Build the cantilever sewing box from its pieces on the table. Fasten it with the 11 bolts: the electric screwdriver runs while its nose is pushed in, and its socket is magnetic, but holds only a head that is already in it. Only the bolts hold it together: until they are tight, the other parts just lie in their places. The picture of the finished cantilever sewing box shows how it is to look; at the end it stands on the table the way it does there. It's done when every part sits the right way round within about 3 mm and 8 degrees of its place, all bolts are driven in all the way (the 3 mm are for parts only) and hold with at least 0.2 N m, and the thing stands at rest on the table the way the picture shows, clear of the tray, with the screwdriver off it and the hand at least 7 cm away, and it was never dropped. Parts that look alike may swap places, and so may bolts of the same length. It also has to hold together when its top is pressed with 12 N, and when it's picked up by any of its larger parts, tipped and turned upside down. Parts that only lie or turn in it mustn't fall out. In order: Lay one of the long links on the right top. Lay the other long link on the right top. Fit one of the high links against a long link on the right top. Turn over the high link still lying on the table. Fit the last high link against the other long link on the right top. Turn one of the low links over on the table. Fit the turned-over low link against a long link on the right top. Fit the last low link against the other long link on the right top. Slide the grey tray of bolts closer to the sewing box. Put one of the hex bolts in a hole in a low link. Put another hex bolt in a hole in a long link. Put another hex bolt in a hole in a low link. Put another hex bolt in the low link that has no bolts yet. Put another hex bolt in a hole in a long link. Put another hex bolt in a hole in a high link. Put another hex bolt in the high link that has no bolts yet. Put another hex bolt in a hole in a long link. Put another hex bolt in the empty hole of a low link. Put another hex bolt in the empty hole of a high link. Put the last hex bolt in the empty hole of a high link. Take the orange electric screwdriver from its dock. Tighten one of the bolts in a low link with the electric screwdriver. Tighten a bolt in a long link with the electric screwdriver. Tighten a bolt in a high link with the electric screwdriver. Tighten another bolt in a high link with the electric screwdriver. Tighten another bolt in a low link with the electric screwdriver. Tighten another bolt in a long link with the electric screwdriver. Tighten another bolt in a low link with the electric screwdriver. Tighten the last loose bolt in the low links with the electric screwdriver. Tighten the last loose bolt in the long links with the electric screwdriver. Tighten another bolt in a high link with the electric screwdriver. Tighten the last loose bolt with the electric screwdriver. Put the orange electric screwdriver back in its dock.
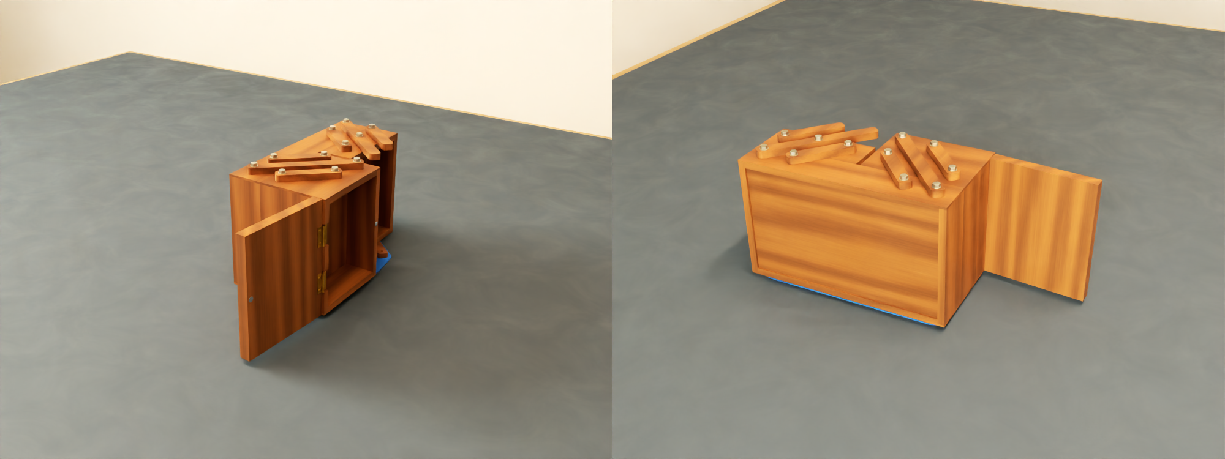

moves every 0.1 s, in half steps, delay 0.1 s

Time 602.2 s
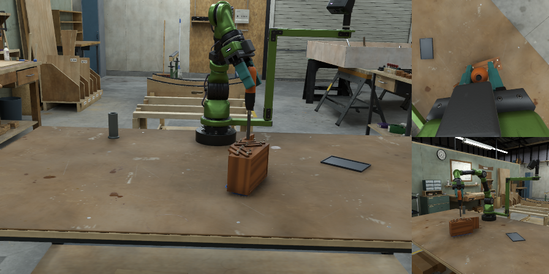C514 R541536548545585474449501414035e519487641

R506520499
R500508500
hold
hold
hold
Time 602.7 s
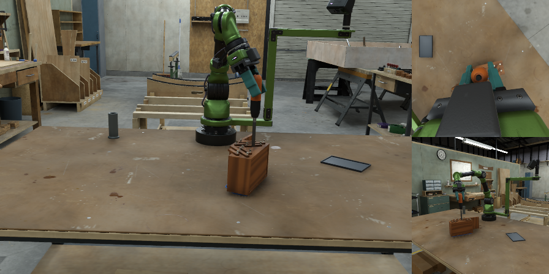C514 R544541547546585476452501412035e520488639

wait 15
R500500500
R500502500
R500504500
hold
R500502500
R500502500
